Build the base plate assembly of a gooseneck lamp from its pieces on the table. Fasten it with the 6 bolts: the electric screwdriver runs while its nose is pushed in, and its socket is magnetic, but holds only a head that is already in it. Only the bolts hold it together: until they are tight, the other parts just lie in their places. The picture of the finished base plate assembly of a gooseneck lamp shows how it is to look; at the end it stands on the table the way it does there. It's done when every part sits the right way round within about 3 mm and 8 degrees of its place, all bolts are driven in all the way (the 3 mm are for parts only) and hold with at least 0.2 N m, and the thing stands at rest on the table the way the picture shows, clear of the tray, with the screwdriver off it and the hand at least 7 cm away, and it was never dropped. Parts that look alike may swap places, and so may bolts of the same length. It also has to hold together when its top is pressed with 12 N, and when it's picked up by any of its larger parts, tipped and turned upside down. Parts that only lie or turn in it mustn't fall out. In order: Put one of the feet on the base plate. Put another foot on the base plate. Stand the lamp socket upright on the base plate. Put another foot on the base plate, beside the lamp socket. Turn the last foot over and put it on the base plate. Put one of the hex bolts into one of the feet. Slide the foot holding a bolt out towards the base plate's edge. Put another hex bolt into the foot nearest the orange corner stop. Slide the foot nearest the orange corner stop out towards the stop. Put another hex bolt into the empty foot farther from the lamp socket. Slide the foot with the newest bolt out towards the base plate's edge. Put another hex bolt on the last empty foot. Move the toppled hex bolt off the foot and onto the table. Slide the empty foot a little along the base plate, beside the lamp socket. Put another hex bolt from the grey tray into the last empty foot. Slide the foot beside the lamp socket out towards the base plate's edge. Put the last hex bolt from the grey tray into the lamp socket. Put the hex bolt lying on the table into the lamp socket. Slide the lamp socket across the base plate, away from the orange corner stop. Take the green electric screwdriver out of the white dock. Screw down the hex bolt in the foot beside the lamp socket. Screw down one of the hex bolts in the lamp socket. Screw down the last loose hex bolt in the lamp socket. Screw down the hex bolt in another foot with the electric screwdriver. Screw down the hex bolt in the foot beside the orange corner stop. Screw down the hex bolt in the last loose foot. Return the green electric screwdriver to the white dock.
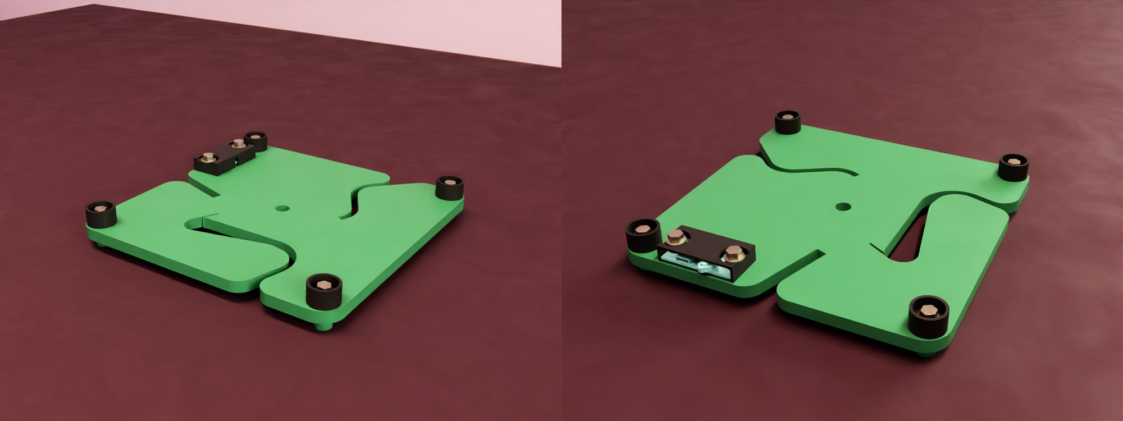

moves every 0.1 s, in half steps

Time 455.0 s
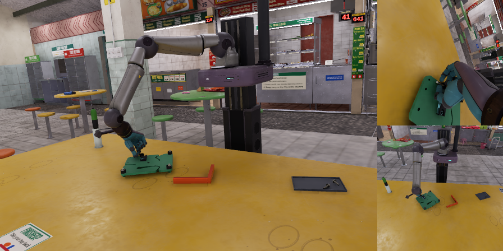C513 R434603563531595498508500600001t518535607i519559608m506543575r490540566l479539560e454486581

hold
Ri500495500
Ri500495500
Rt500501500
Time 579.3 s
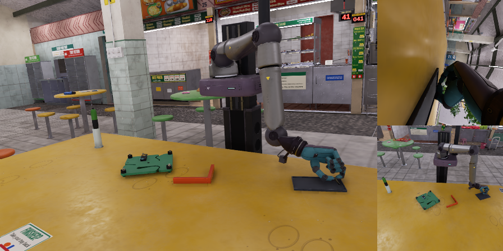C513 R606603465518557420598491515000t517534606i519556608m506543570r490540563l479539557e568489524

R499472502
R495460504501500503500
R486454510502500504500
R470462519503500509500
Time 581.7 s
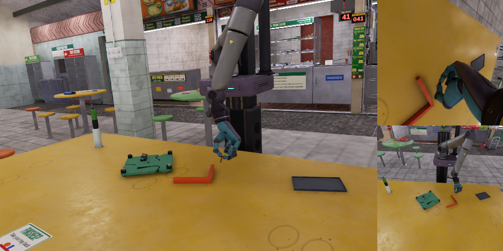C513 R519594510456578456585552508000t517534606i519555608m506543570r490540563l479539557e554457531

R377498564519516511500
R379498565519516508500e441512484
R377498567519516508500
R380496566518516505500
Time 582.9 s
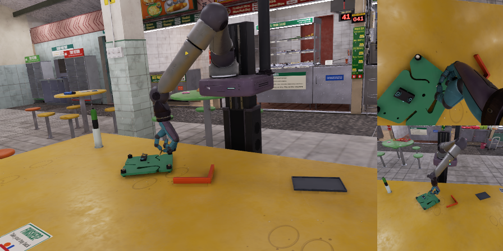C513 R460593542447585495584553504000t517534606i519555608m506543570r490540563l479539557e522469525

R383494563519514496500
R396494557518514498500
R411496549516512498500
R433504539511508498500
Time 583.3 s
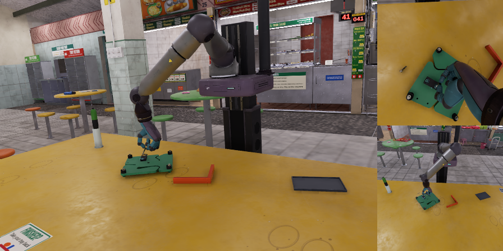C513 R443592551449585507586551503000t517534606i519555608m506543570r490540563l479539557e510477526

R455514527
R474516516504502501500
hold
hold
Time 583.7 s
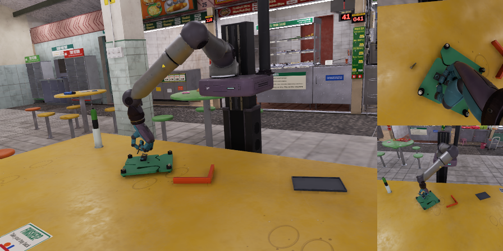C513 R437594555449585511586551503000t517534606i519555608m506543570r490540563l479539557e506482527

R499500502
hold
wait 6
Rt501502500
hold
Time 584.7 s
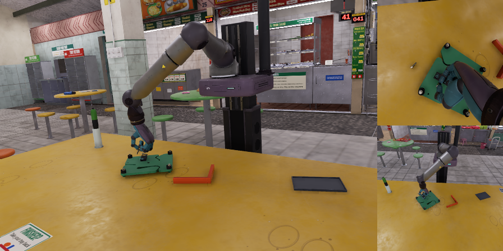C513 R437594555449585512586551503000t517534606i519555608m506543570r490540563l479539557e505482526

hold
hold
hold
hold
hold
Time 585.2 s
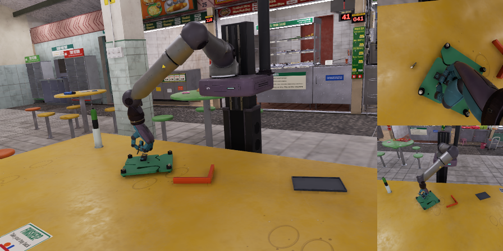C513 R437594555449585511586551503000t518535607i519555608m506543570r490540563l479539557e505482526

Rt500501499
hold
hold
hold
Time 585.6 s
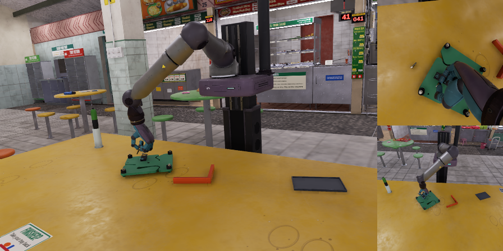C513 R437594555449585511586551503000t518535606i519555608m506543570r490540563l479539557e505482526

hold
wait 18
Rt499501499
hold
hold
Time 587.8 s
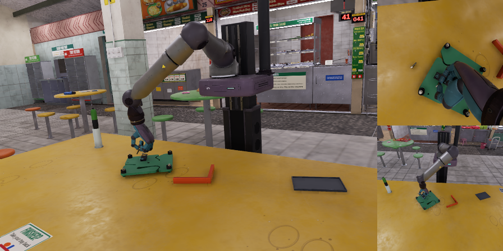C513 R437594555449585511586551503000t517535606i519555608m506543570r490540563l479539557e505482526

R502500504t500501500
R505500503
R508500506501500498500
R513502506m500500501
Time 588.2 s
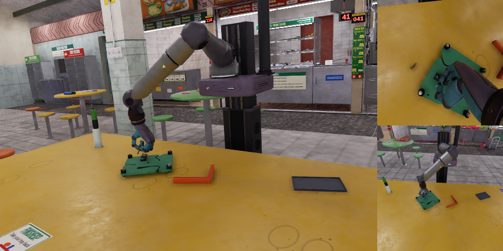C513 R437594555449585512586551503000t517535606i519555608m506543570r490540563l479539557e506482526

R513502509
R513504509l500500501
R513502509500502500500
R513504509r500500501
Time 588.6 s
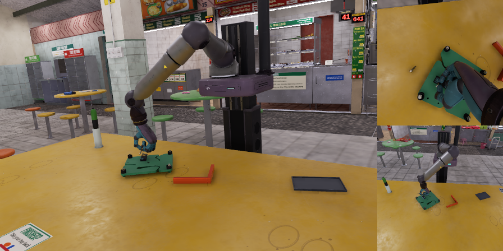C513 R440595556450585512586550503000t517535606i519555608m506543571r490540563l478539557e506482526

R513504509
R513504509501500498500
R512502508
R510502507
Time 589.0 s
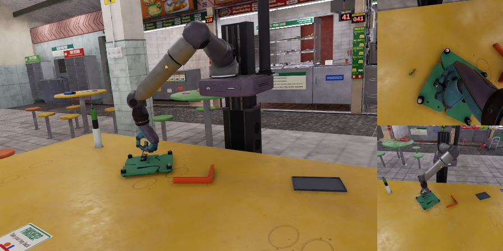C513 R442596557450586513587550503000t517535606i519555608m506543571r490540564l478539558e507482526

R508504506
R507506504500502500500
R505506503
Rm500500501
